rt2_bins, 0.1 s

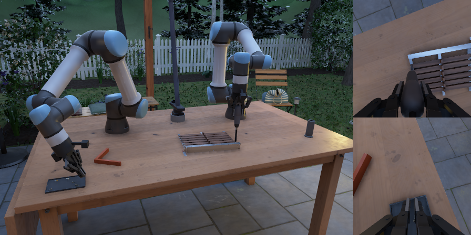R 618 -632 56, 7 41 -91, 96 -26 -5, 8. L 491 161 199, 2 0 -100, -34 -94 0, 34. Camera 1639 -570 612, -90 31 -32, 32 95 1

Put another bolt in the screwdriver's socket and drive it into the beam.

0 128 128 128 128 128 128 229 128 128 127 128 128 128 182
